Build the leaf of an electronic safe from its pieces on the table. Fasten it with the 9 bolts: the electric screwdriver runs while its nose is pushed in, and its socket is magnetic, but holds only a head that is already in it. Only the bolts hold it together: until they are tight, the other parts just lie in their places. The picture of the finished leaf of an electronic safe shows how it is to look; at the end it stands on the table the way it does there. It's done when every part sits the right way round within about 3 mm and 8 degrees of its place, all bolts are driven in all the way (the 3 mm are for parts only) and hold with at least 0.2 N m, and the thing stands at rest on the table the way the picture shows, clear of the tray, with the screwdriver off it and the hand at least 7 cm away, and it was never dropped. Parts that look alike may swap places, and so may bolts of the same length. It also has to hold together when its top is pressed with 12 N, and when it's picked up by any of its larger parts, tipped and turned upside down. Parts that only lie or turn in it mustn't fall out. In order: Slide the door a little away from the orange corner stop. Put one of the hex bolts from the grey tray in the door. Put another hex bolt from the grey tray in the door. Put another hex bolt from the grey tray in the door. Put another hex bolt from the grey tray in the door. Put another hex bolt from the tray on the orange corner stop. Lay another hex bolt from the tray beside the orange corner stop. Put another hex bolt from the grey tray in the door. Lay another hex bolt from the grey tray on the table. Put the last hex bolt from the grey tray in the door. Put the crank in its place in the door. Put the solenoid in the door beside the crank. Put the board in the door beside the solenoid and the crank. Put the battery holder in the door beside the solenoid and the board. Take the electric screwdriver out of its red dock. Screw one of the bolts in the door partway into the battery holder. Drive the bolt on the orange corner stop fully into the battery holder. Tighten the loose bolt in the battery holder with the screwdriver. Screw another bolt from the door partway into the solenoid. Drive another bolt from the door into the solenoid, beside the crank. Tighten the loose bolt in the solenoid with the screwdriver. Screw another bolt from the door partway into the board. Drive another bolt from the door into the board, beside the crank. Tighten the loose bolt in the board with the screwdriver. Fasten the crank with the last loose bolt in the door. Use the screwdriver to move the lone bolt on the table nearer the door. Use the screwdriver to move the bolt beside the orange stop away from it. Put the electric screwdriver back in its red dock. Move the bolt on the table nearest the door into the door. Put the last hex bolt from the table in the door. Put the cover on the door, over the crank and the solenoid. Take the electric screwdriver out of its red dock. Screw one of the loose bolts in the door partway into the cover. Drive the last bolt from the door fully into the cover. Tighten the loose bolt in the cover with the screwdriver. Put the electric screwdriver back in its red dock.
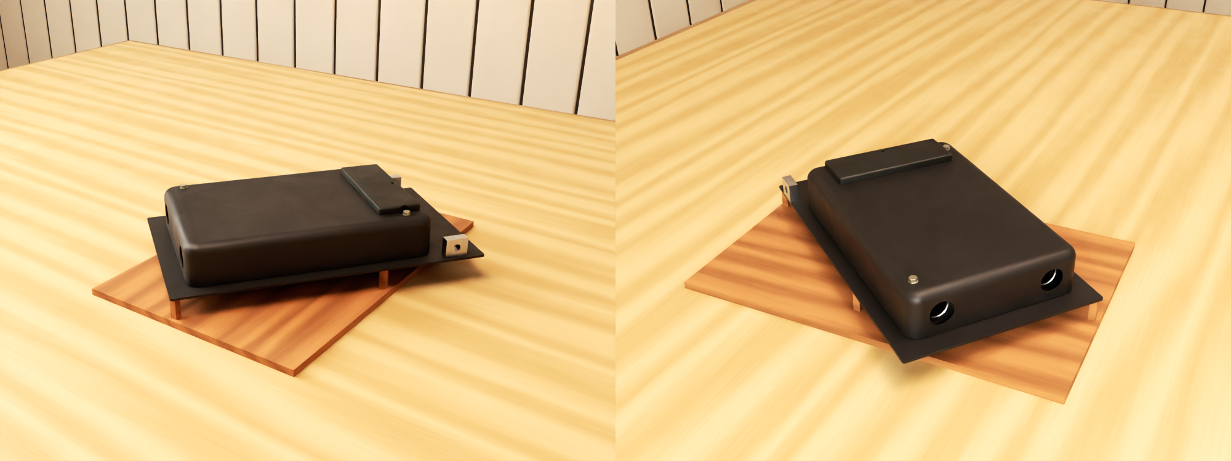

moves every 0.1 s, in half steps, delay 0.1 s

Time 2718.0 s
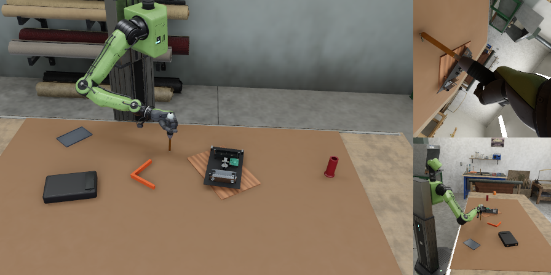C537 R473758602547507412588506547000t535564602i520538567m505537566r490536559e362742660

R500492504502498500500
R500486502502496500500
R500484500
R500486500500498502500
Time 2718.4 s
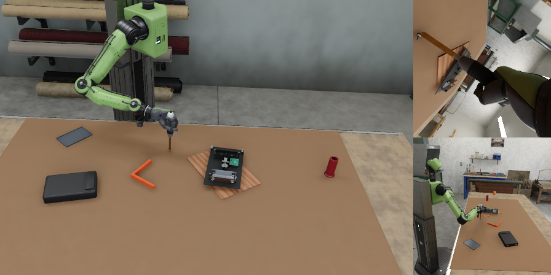C537 R473756602549508413587506550000t535564602i520538567m505537566r490536559e362740658

Rm500510494
R500496502
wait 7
Ri500506491
hold
